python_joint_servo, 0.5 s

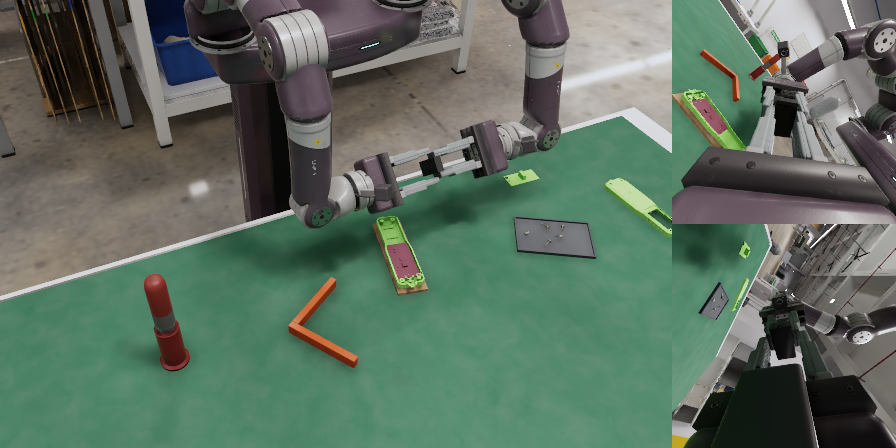R joints -3 66 28 82 -89 -90 -131, 413 51 935, -2 100 0, -70 -1 71, 43. L joints 18 61 40 69 -108 -93 -125, 414 79 935, 0 -100 0, -70 0 71, 27. Torso joints 762. Base. Camera 1166 -502 1682, -64 32 -69, 44 90 1
right.servo_j([-0.047, 1.150, 0.497, 1.425, -1.551, -1.571, -2.285])
right.gripper.move(0.043)
left.servo_j([0.311, 1.058, 0.705, 1.203, -1.877, -1.619, -2.185])
left.gripper.move(0.027)
torso.move(0.762)
base.move(0.000, 0.000, 0.000)

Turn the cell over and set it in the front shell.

right.servo_j([-0.048, 1.149, 0.498, 1.426, -1.550, -1.570, -2.285])
right.gripper.move(0.020)
left.servo_j([0.311, 1.058, 0.705, 1.203, -1.877, -1.620, -2.185])
left.gripper.move(0.021)
